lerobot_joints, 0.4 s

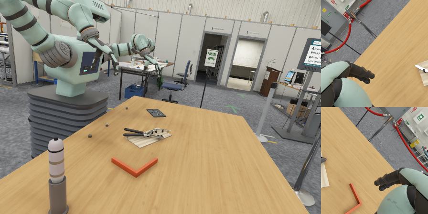R joints 45 144 -26 134 130 -47 44, 379 -338 342, 0 0 -100, 100 0 0, 81, tips 13 -10 103, 18 89 104, 3 89 105. L joints 106 53 -68 121 108 -113 128, 464 58 297, 0 0 -100, -100 0 0, 81, tips 13 10 103, 18 -89 104, 3 -90 105. Torso joints 205. Base. Camera 722 -985 449, -16 94 -30, 97 20 14
{"right_j1.pos": 45.0, "right_j2.pos": 144.0, "right_j3.pos": -26.4, "right_j4.pos": 133.9, "right_j5.pos": 130.0, "right_j6.pos": -46.6, "right_j7.pos": 44.2, "right_grip.pos": 100, "right_thumb_x.pos": 12.6, "right_thumb_y.pos": -10.2, "right_thumb_z.pos": 103.3, "right_index_x.pos": 17.8, "right_index_y.pos": 89.0, "right_index_z.pos": 104.3, "right_middle_x.pos": 3.4, "right_middle_y.pos": 89.4, "right_middle_z.pos": 105.3, "left_j1.pos": 106.4, "left_j2.pos": 52.7, "left_j3.pos": -68.4, "left_j4.pos": 120.9, "left_j5.pos": 108.4, "left_j6.pos": -113.5, "left_j7.pos": 128.2, "left_grip.pos": 100, "left_thumb_x.pos": 12.7, "left_thumb_y.pos": 10.3, "left_thumb_z.pos": 103.3, "left_index_x.pos": 17.8, "left_index_y.pos": -89.0, "left_index_z.pos": 104.3, "left_middle_x.pos": 3.4, "left_middle_y.pos": -89.5, "left_middle_z.pos": 105.2, "t1.pos": 205.0, "forward.pos": 0.0, "left.pos": 0.0, "turn_left.pos": 0.0}

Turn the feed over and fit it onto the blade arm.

{"right_j1.pos": 45.4, "right_j2.pos": 143.8, "right_j3.pos": -27.1, "right_j4.pos": 133.8, "right_j5.pos": 130.0, "right_j6.pos": -46.5, "right_j7.pos": 43.8, "right_grip.pos": 100, "right_thumb_x.pos": 12.6, "right_thumb_y.pos": -10.2, "right_thumb_z.pos": 103.3, "right_index_x.pos": 17.8, "right_index_y.pos": 89.0, "right_index_z.pos": 104.3, "right_middle_x.pos": 3.4, "right_middle_y.pos": 89.4, "right_middle_z.pos": 105.3, "left_j1.pos": 106.6, "left_j2.pos": 52.4, "left_j3.pos": -68.6, "left_j4.pos": 120.8, "left_j5.pos": 108.5, "left_j6.pos": -113.6, "left_j7.pos": 128.5, "left_grip.pos": 100, "left_thumb_x.pos": 12.7, "left_thumb_y.pos": 10.3, "left_thumb_z.pos": 103.3, "left_index_x.pos": 17.8, "left_index_y.pos": -89.0, "left_index_z.pos": 104.3, "left_middle_x.pos": 3.4, "left_middle_y.pos": -89.5, "left_middle_z.pos": 105.2, "t1.pos": 205.0, "forward.pos": -4.1, "left.pos": -62.3, "turn_left.pos": 0.0}
